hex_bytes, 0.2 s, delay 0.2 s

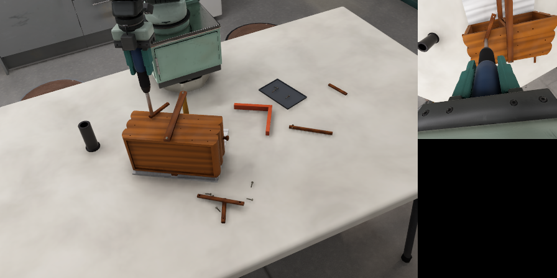R -227 604 887, 2 100 -9, 98 -4 -18, 35. Camera 920, -5 70 71, 100 8 0

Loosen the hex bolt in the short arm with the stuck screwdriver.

800800800800800800FEC
